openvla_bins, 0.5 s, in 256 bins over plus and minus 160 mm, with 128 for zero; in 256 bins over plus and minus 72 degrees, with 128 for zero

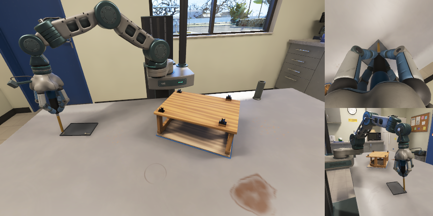R -471 4 647, -2 89 45, -3 -45 89, 16, tips 0 -17 154, 17 0 155, 0 18 155, -17 0 155. Base. Camera 448, -4 -86 -51

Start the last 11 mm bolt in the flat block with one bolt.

156 118 156 102 114 151 2 128 128 128 128 128 128 128 128 128 128 128 128 128 128 128
